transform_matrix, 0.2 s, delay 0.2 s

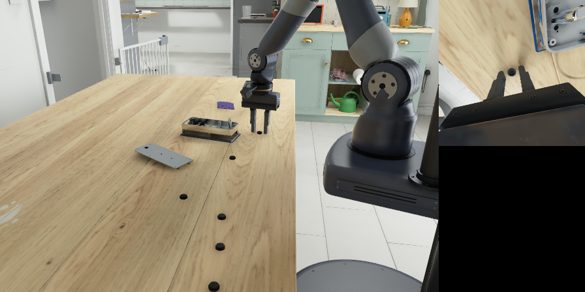R 428 -82 16, 0 0 -100, 99 12 0, 30. Base. Camera -5 991 429, 44 -81 -38, -88 -47 0
matrix: -0.117 0.993 0.002 0.428 0.993 0.117 -0.005 -0.082 -0.005 0.001 -1.000 0.016; gripper: 0.030
base: 0.000 0.000 0.000

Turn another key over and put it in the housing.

matrix: -0.117 0.993 0.002 0.428 0.993 0.117 -0.004 -0.082 -0.004 0.001 -1.000 0.015; gripper: 0.027
